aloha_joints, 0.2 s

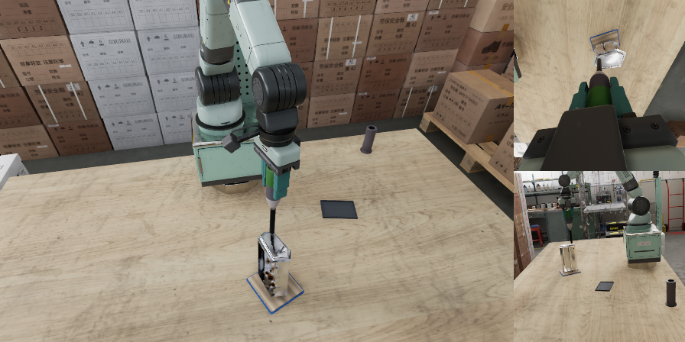R joints -9 18 2 106 -1 56 -96, 433 50 342, 0 -1 -100, 95 31 0, 35. Camera 904 -67 800, -75 13 -65, 18 98 -1
[-0.160, 0.320, 0.033, 1.846, -0.021, 0.973, -1.682, 0.38]

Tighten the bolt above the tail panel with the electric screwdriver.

[-0.158, 0.324, 0.034, 1.852, -0.018, 0.964, -1.684, 0.27]
